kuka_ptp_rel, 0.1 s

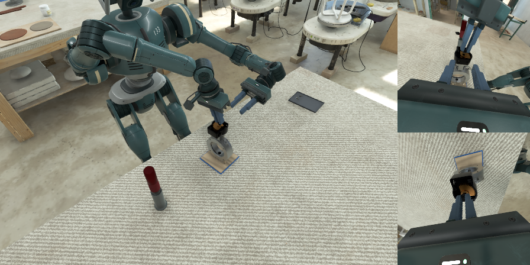R joints 126 1 -131 81 -45 50 -41, 506 44 227, 15 19 -97, -98 -12 -17, 8. L joints 46 41 -33 85 -60 76 -66, 508 136 231, 0 -95 -31, -100 0 0, 40. Torso joints 358. Base. Camera 975 -386 836, -56 40 -73, 63 78 -5

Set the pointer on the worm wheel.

R: PTP_REL {A1 -0.20, A2 0.01, A3 -0.13, A4 0.08, A5 -0.14, A6 -0.26, A7 0.03}
R: GRIP(6.0)
